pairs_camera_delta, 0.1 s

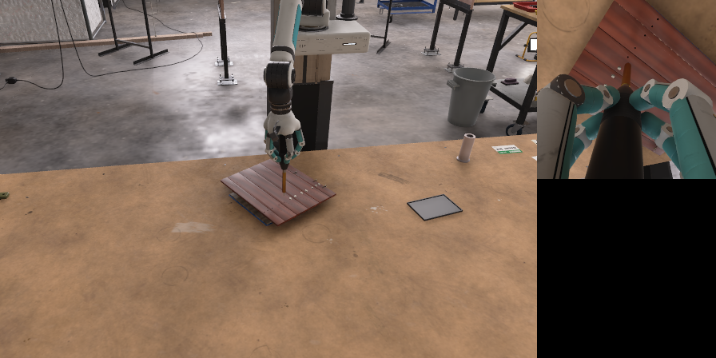R 44 -70 1275, 6 82 56, -38 -50 78, 26, tips 0 -24 145, 18 -7 144, 11 15 144, -14 16 145, -23 -8 145. Base. Camera 864, 0 -83 -56

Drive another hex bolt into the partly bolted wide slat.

position x=+0 y=+11 z=+8 rotation rx=-0.2 ry=+0.9 rz=+0.3 grip=-15 thumb thumb_x=-2 thumb_y=+25 thumb_z=-16 index index_x=-21 index_y=-2 index_z=-12 middle middle_x=-5 middle_y=-6 middle_z=-3 ring ring_x=+10 ring_y=-25 ring_z=-16 little little_x=+37 little_y=+4 little_z=-29 | base forward=+0 left=+0 turn_left=+0.0
